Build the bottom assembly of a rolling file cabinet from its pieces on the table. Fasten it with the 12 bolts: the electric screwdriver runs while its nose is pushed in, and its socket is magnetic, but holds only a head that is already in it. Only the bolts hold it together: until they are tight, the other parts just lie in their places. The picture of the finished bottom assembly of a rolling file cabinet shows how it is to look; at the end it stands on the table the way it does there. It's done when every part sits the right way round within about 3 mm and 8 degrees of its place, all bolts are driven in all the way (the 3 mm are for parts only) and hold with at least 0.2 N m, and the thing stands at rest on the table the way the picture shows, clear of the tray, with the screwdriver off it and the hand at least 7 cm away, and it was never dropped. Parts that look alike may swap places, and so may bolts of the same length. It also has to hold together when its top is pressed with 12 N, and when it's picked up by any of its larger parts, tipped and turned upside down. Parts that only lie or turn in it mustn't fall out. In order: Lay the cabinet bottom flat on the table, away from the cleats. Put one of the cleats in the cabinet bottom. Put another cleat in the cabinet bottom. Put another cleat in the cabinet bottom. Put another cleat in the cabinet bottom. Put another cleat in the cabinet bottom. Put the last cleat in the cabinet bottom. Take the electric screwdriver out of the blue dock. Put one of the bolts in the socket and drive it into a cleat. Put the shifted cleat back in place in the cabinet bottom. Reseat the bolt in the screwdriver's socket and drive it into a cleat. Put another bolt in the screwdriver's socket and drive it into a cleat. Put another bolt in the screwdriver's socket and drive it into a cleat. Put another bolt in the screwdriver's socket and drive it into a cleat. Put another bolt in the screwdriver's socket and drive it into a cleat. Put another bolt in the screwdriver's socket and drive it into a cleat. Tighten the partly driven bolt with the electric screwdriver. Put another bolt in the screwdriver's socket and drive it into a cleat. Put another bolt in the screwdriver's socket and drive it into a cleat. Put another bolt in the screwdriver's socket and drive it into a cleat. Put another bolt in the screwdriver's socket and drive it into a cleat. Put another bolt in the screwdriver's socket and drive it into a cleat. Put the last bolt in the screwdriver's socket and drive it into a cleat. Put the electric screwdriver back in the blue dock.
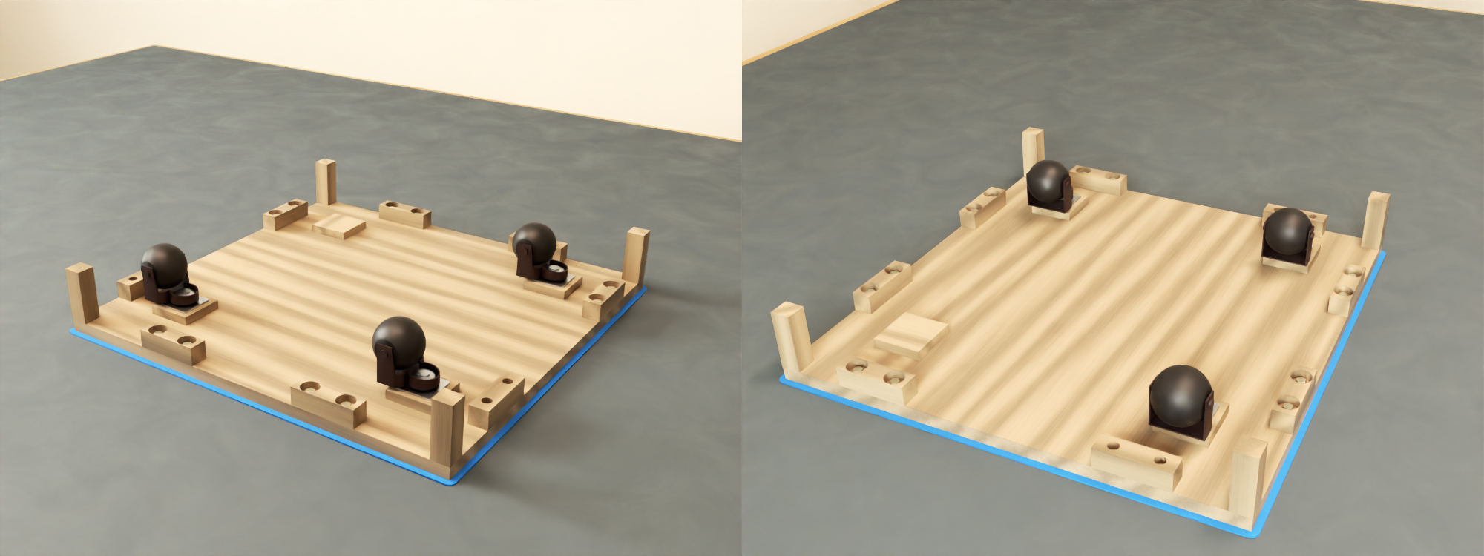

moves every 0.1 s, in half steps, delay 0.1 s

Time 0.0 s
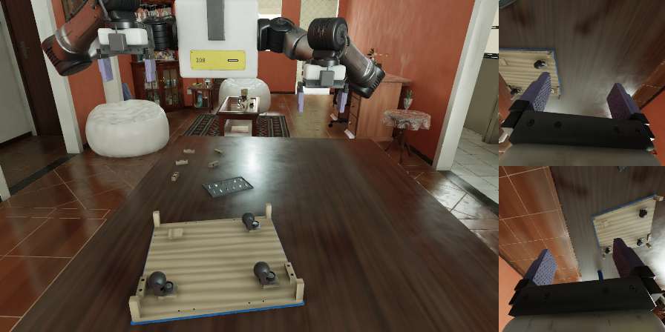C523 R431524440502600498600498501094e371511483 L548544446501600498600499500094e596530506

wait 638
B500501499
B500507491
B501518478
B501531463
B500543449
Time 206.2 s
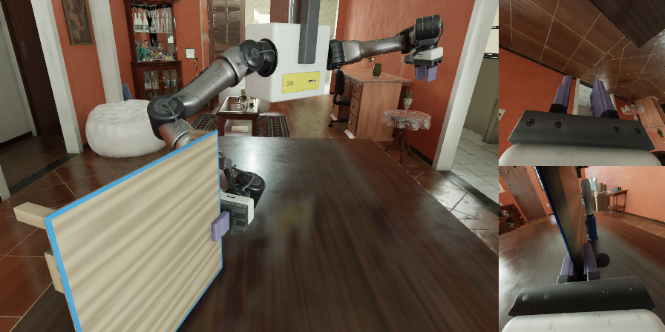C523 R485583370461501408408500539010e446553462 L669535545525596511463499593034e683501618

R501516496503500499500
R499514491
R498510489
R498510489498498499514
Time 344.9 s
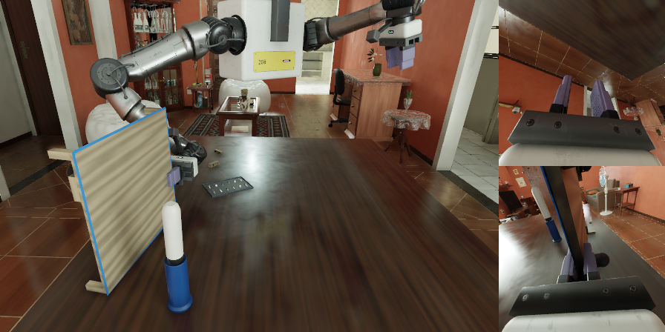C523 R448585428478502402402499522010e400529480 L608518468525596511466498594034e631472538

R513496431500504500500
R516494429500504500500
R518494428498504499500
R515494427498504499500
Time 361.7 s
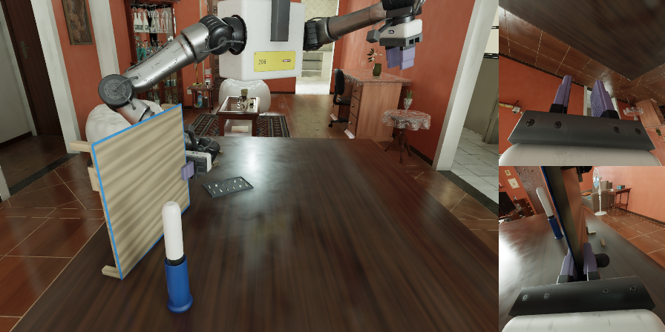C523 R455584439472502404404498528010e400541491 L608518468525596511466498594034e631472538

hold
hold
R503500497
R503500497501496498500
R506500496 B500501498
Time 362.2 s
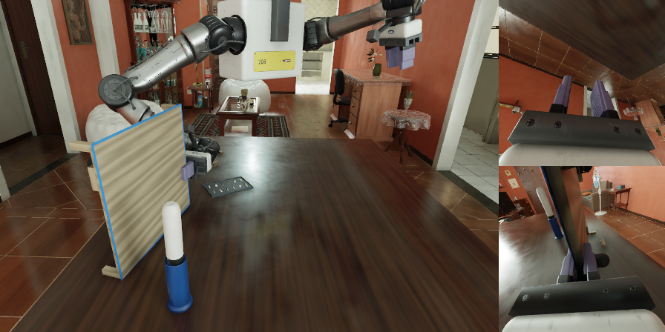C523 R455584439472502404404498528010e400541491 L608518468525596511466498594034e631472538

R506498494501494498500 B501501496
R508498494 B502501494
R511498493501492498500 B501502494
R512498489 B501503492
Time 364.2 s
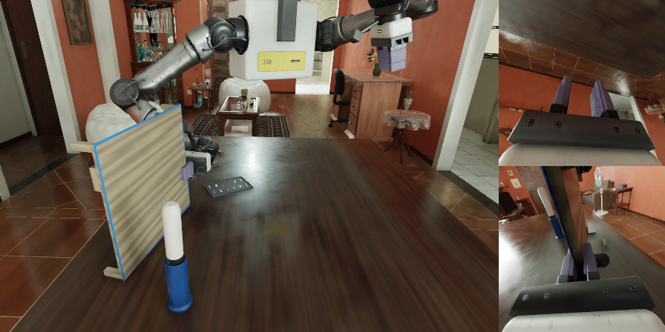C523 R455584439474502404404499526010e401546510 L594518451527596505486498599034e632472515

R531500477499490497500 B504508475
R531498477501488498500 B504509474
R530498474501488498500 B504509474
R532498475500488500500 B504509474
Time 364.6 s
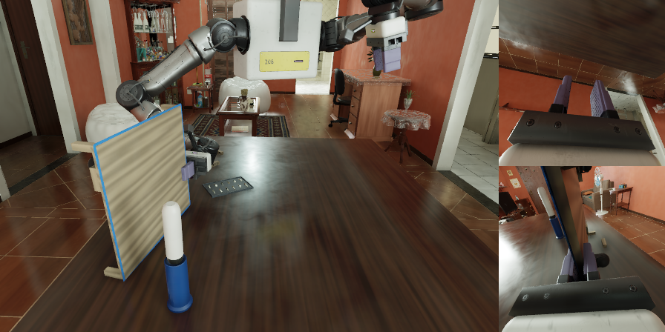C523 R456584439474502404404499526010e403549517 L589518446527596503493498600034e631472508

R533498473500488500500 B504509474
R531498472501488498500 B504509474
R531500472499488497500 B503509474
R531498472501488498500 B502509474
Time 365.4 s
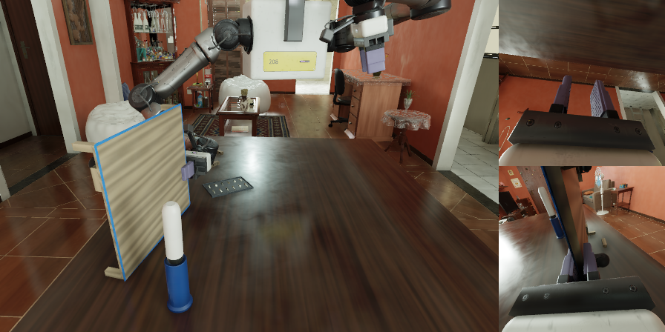C523 R456584439474502403403499526010e408554530 L577518438527596499508498600034e628472493

R528498474500490500500 B502509476
R527498476501492498500 B502509476
R527500476498492499500 B502508477
R525500477500492500500 B501508479
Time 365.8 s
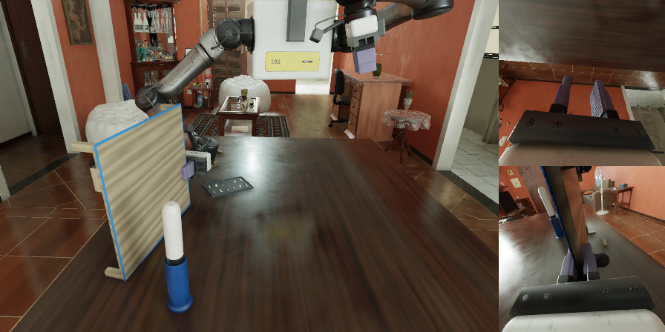C523 R456584439474502404404499526010e412556536 L572518435527596497515498599034e626472486

R522498478500492500500 B501507480
R522498478500492500500 B501507481
R522498480500492500500 B501507481
R520498479500494500500 B501506482
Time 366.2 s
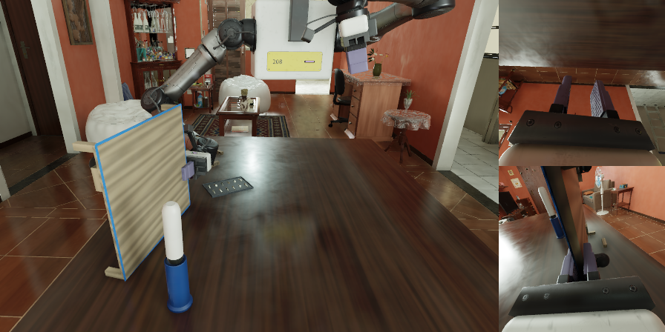C523 R456584439474502403403499526010e416558540 L567518434527596496521498598034e624472481

R519498481500494500500 B501506483
R517498482498494499500 B500505485
R514498484 B500505487
R515498486500496500500 B501504488
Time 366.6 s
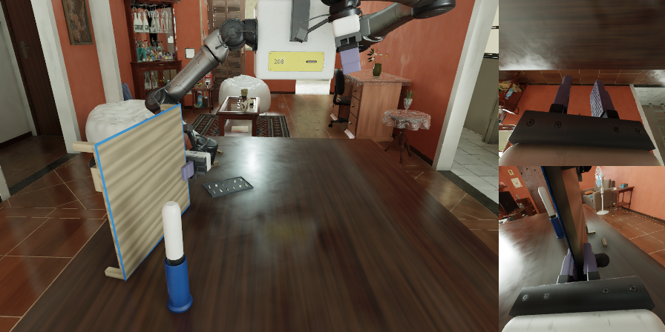C523 R456584439474502403403499526010e418559543 L563518433527596495525498597034e622472477

R513498487500496500500 B501504489
R510498489 B500504490
R508498490498498499500 B500503492
R507498492500498500500 B500502493
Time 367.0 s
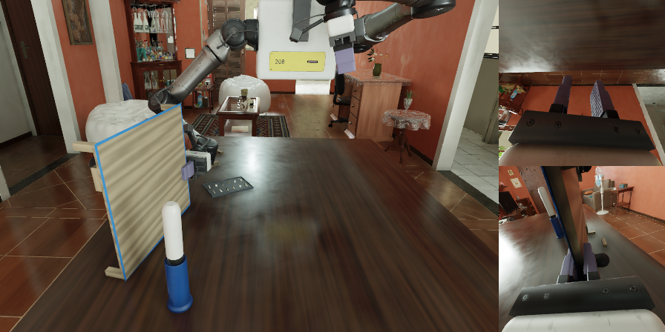C523 R456584439474502403403499526010e420560545 L560518432527596494528498596034e621472475

R505498491 B500502494
R502498494
B500501498
R501498498
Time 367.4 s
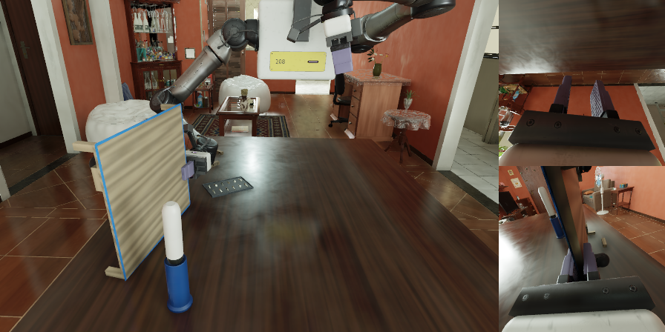C523 R456584439474502404403499526010e422561546 L559518432526596493530498596034e620472474

R498498499500500500500
hold
hold
hold
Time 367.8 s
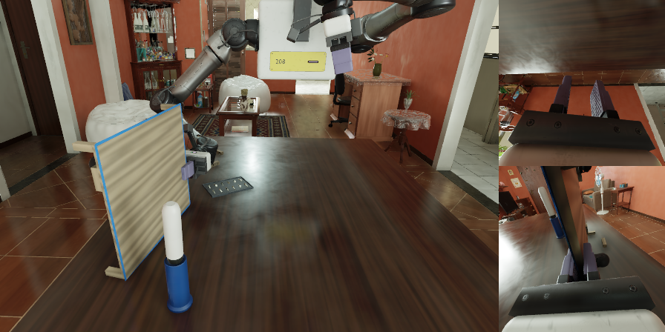C523 R456584439474502403403499526010e422560547 L559518432526596493530498595034e620472474

hold
hold
hold
hold
hold
R500498500500500500500
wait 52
R508498501
R527498501
R549500504
R567500508498500499500
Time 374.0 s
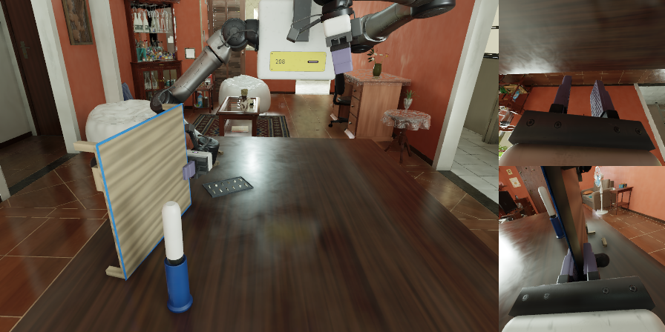C523 R457584439473502404404499527010e423562546 L558518432526596493530498595034e620472474

R573498510
R569496509
R564496505
R564498503
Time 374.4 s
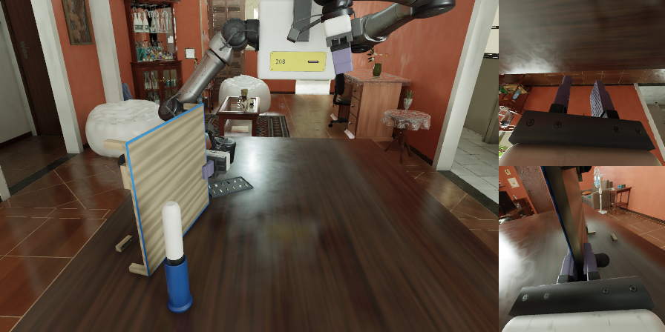C523 R471584441471502404404498529010e430568545 L559518432526596493530498596034e620472474

R569498503
R573498502
R574498500
R574498500
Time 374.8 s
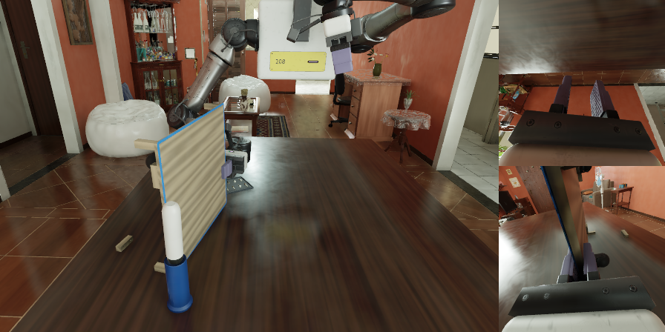C523 R484584442471502404404498529010e439574542 L559518432526596493530498596034e620472474

R572500499e546520482
R571500503
R570500505
R570498511
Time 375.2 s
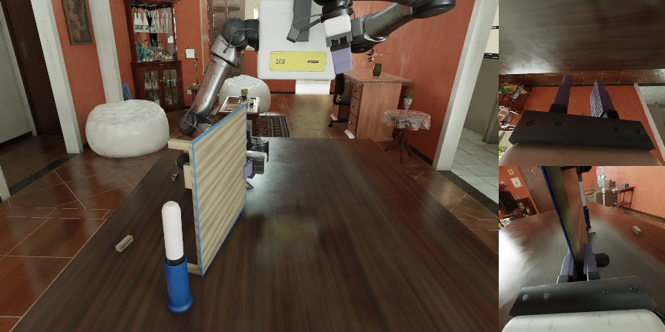C523 R499584442471502404404498529010e450579539 L559518432526596493530498596034e620472474

R569500515
R567500519499498497500
R567500519
R567498519
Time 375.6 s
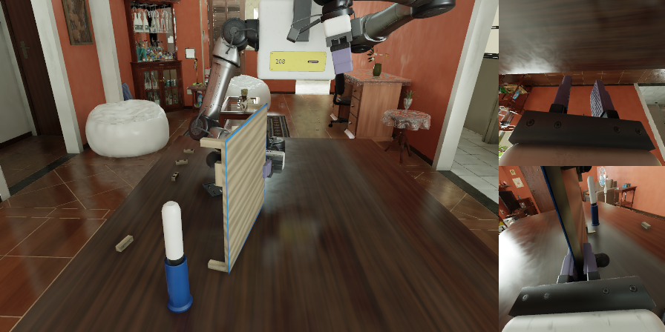C523 R513584445471501404404499529010e461583538 L559518432526596493530498596034e620472474

R564498518
R554498516e531506496
R540498514
R521498507
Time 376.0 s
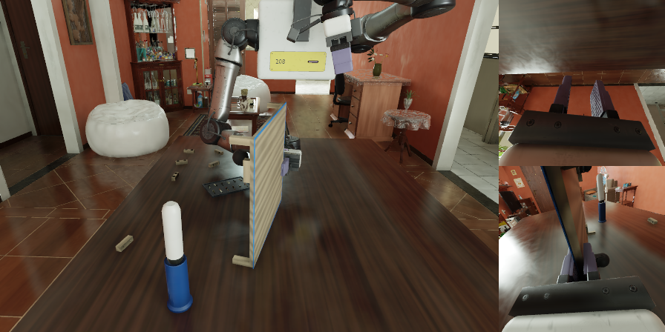C523 R526584449471501404404499529010e470586538 L559518432526596493530498595034e620472474

hold
hold
hold
hold
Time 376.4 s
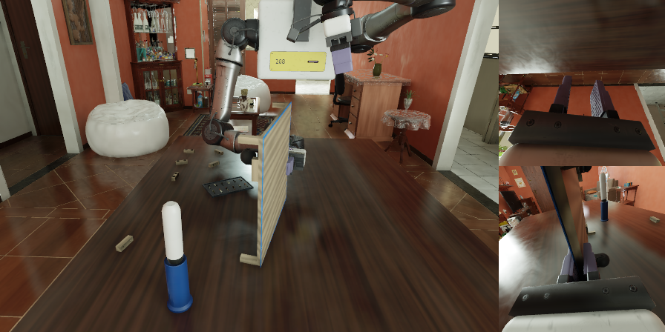C523 R528584450471502404404499529010e472586538 L559518432526596493530498595034e620472474

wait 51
R501500498 L495496502
R502504501 L480486514
R501506503 L463474527
R499508502 L444470540499500497500e455460508
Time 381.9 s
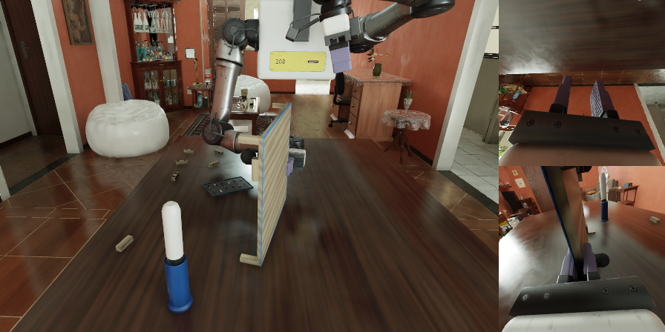C523 R528585450471501404404499529010e472586538 L557517433526596493530498596034e619472474

R499508502 L431474548499498497500e442454510
L420494553499498497500
L418514554499498497500
L418530554
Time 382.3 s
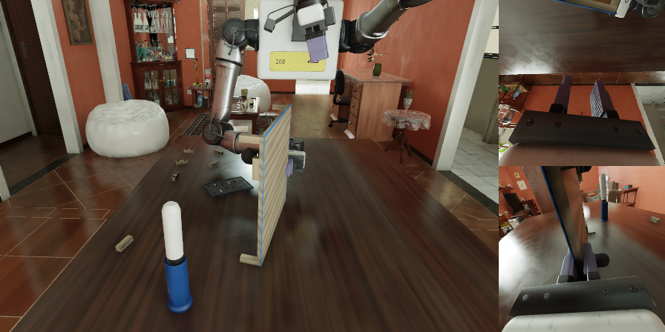C523 R528586451472499404404499528010e472586539 L544512442528596493529499596034e608465475

L422540554499498497500e430510501
L430554550
L441562543499500497500
L455564533501500498500
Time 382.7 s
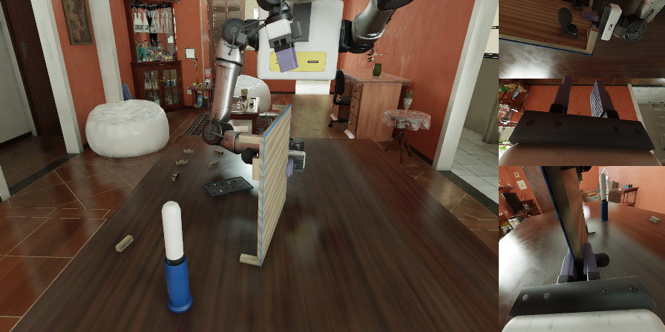C523 R528586451472500404404499528010e472586539 L528520454530595492528499596034e594468475

L469558523
L483552511
L495542502
L500524500
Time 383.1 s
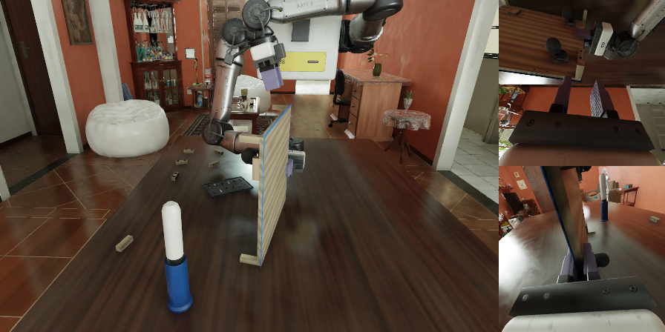C523 R528586451472500404404499528010e472586539 L521533459531595493527498596034e587475474

hold
hold
hold
hold
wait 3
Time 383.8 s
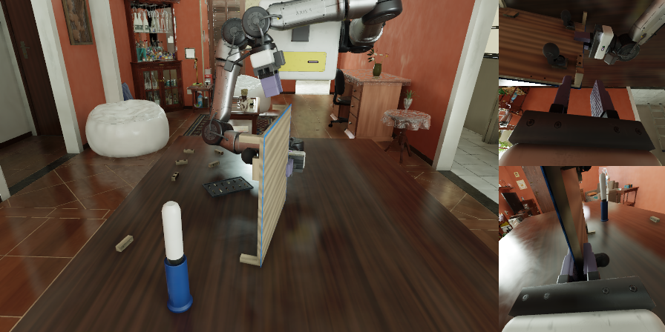C523 R528586451472500404404499528010e472586539 L521536459531595493528498596034e587476474

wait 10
L503506497
L506516496
L508526494
L509528493
L509530493
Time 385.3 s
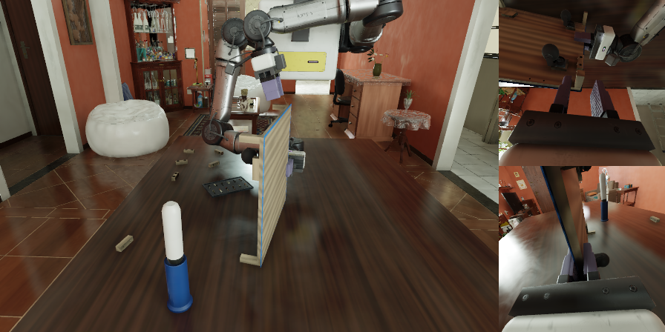C523 R528586451472500404404499528010e472586539 L522538458531595493528498596034e587478473

L508528494
L508528496e503508499
L508528494
L506528494
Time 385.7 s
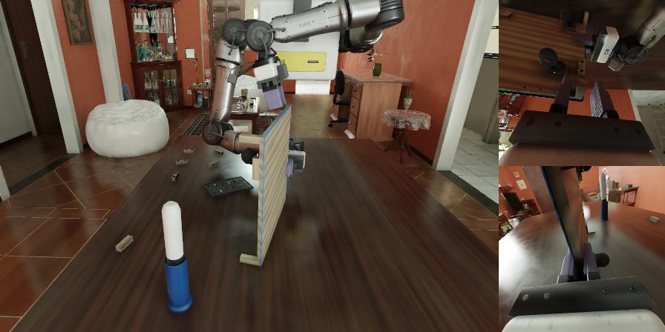C523 R528586451472500404404499528010e472586539 L523544457531595493527498596034e588481472

L506528494
L506522496
L505512498
hold
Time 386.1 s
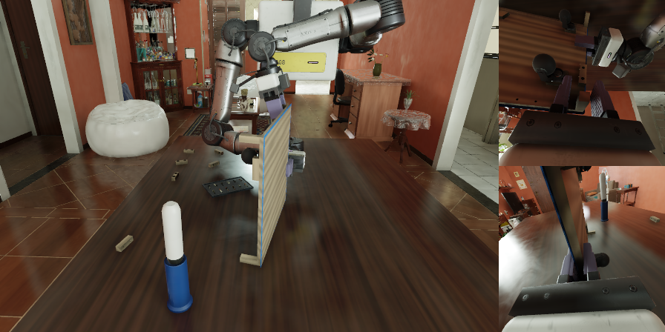C523 R528586451472500404404499528010e472587539 L525550456531595493527498596034e589484472

hold
L500498500500500500466
hold
hold
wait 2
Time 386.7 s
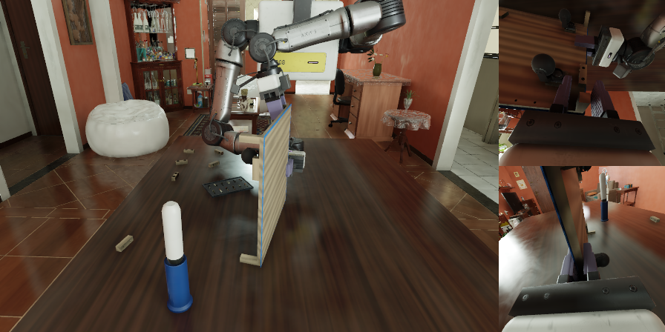C523 R528586451472500404404499528010e472587539 L525550456531595493527498596031e589484472

hold
L499500497
R500502500
hold
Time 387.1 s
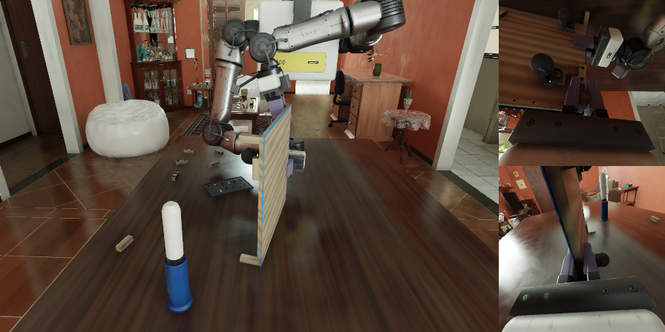C523 R528586451471500404404499529010e472587538 L525550456531595493527498596013e589484472

hold
hold
hold
L499500496
hold
hold
R500502500503498499524
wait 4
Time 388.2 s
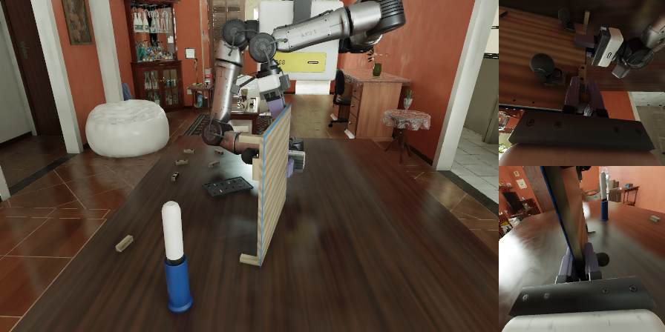C523 R528586451472501404404499528018e471587539 L525550456531595493527498596013e589484472

R499500497
hold
hold
R503500510
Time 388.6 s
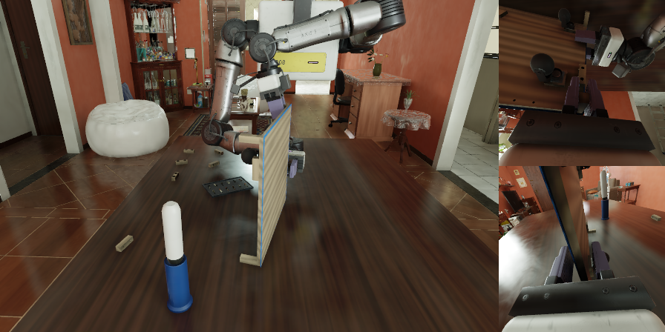C523 R528586451472501404404499528034e471587539 L525550456531595493527498596013e589484472

R510500531
R514500558
R514498577
R493496576
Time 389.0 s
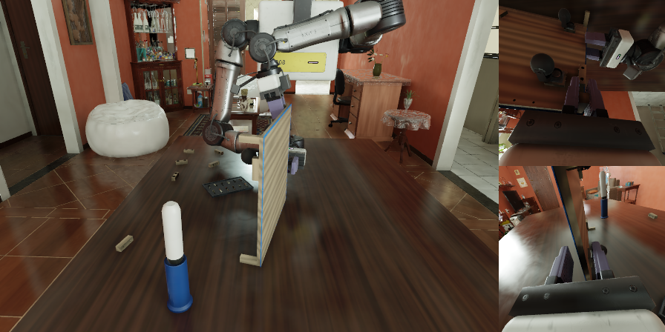C523 R530586459473502404404500527034e472588543 L525550456531595493527498596013e589484472

R454492560e447490543
R420488542
R402486534
R400486531
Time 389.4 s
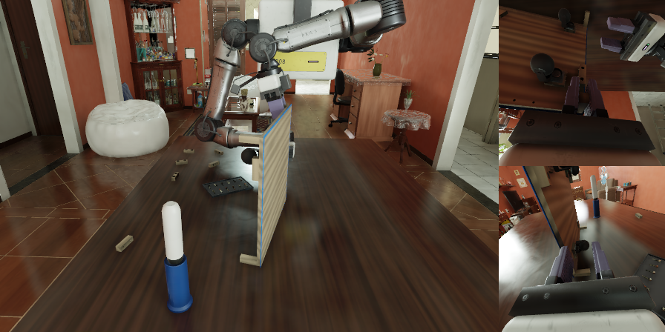C523 R520585471473502404404500527034e462586552 L525550456531595493527498596013e589484472

R399482529502500501500
R397478515511496499500e394446520
R399474499522490499500
R403470481534486501500
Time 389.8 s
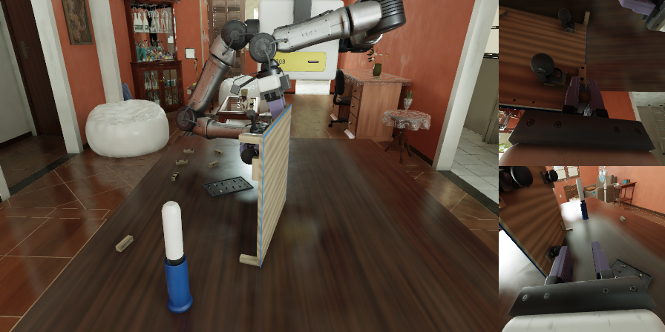C523 R499581476475507403403498525034e441578559 L525550456531595493527499596013e589484472

R409468469546480501500
R414466462552476501500
R417464459555476500500
R420464462555476500500
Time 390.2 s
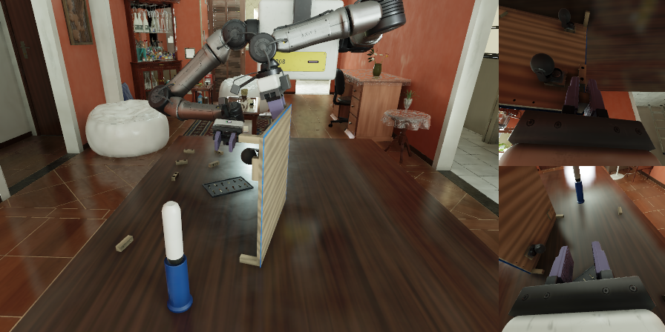C523 R481574470489537408401492509034e418558555 L525550456531595493527498596013e589484472

R424466468553476499500
R423466471552478501500
R426464475551480501500
R428462475549480500500
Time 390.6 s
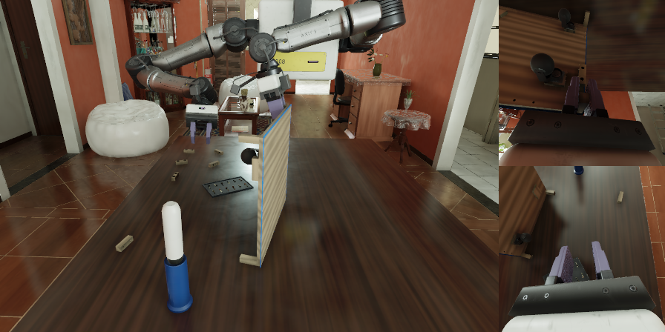C523 R465567462502568427401491489034e402529549 L525550456531595493527498596013e589484472

R438466478543482498500
R449472482537484498500
R468482489526490498500
hold
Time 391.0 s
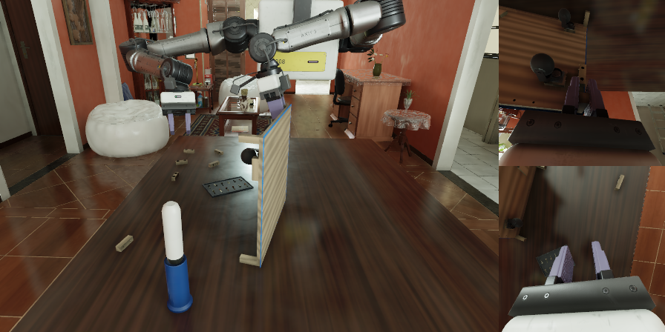C523 R453561458510586450403497476034e398515547 L525550456531595493527498596013e589484472

hold
R502502501500498500500
R501500498
R499500497500500500500
